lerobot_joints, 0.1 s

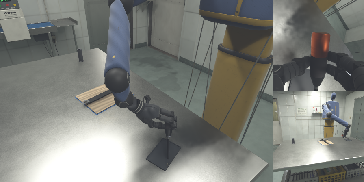R joints 67 9 -107 64 -71 35 16, 590 96 85, -68 31 -66, -33 68 66, 27, tips 0 -26 176, 15 24 177, -15 24 178. Torso joints 948. Base. Camera 1064 524 669, -48 -69 -54, -82 57 0
{"j1.pos": 66.6, "j2.pos": 9.5, "j3.pos": -107.0, "j4.pos": 64.0, "j5.pos": -71.1, "j6.pos": 35.5, "j7.pos": 16.1, "grip.pos": 18, "thumb_x.pos": 0.0, "thumb_y.pos": -25.8, "thumb_z.pos": 175.5, "index_x.pos": 15.2, "index_y.pos": 23.9, "index_z.pos": 177.2, "middle_x.pos": -15.2, "middle_y.pos": 23.9, "middle_z.pos": 177.7, "t1.pos": 947.5, "forward.pos": 0.0, "left.pos": 0.0, "turn_left.pos": 0.0}

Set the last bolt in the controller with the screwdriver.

{"j1.pos": 66.4, "j2.pos": 8.9, "j3.pos": -107.5, "j4.pos": 62.6, "j5.pos": -71.0, "j6.pos": 35.8, "j7.pos": 15.3, "grip.pos": 8, "thumb_x.pos": 0.0, "thumb_y.pos": -6.5, "thumb_z.pos": 168.8, "index_x.pos": 15.2, "index_y.pos": 9.9, "index_z.pos": 172.8, "middle_x.pos": -15.2, "middle_y.pos": 9.0, "middle_z.pos": 172.7, "t1.pos": 947.6, "forward.pos": 0.0, "left.pos": 0.0, "turn_left.pos": 0.0}
